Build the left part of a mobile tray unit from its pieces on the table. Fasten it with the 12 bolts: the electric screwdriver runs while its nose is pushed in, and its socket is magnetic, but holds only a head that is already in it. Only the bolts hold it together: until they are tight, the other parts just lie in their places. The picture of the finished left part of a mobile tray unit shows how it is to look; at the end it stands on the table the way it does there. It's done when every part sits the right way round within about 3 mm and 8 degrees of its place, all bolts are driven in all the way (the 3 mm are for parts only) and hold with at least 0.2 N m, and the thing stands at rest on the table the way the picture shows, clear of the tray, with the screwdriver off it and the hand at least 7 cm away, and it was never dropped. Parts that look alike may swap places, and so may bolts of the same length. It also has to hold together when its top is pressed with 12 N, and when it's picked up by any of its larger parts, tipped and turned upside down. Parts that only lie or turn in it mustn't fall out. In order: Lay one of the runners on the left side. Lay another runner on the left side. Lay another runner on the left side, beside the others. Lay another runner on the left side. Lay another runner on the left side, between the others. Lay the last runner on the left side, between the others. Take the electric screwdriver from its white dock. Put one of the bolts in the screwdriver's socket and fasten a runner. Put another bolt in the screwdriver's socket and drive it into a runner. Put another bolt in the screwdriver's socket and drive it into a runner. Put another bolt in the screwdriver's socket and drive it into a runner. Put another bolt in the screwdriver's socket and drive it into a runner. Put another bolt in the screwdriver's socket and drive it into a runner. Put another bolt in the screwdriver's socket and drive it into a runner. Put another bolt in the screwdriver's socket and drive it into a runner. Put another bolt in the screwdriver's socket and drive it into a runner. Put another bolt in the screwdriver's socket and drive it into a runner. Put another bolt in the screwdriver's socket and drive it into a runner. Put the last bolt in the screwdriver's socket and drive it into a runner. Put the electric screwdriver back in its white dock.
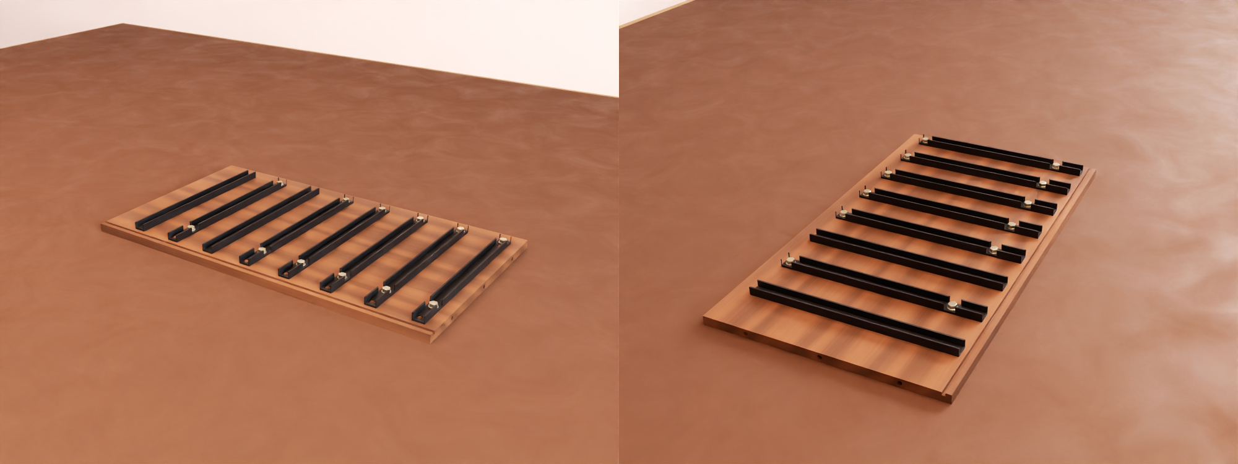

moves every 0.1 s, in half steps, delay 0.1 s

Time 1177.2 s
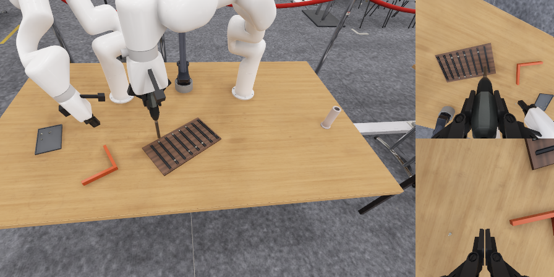C550 R393669407527596507536497407011e360562496 L465615381501600501412501452029e540565454

R485502522506528515500
R485502524506532517500
R483504526504534518500
R481506527504534518500
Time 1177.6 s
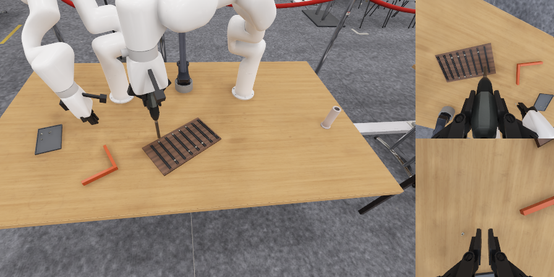C550 R390669412517598506514504401011e366561502 L465615381501600501412501452029e540565454

R481508527504534516500
R483510522502534516500
R485512522500536516500e523500523
R485512522500534518500
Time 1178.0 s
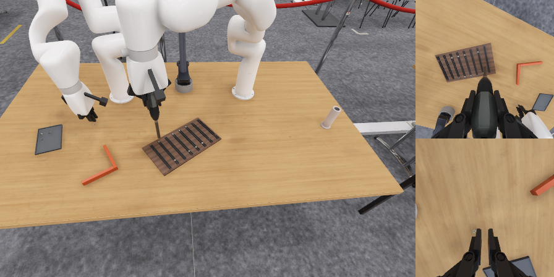C550 R386671417507600505488505401011e372560508 L465615381501600501412501452029e540565454

R487512522500534516500
R488516520498530514500
R490522517498526512500
R492528515499520510500
